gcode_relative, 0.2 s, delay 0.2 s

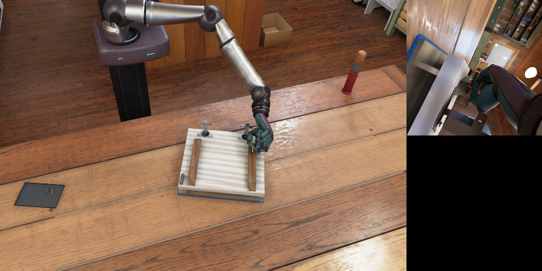R 611 358 88, 47 -83 -31, 87 50 -2, 0, tips 18 41 106, 19 53 107, 7 43 68, -10 42 61, -22 40 54. Base. Camera 1364 -77 1087, -64 21 -74, 30 95 1

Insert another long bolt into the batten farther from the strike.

G91 G1 X-0.3 Y0.3 Z-1.0
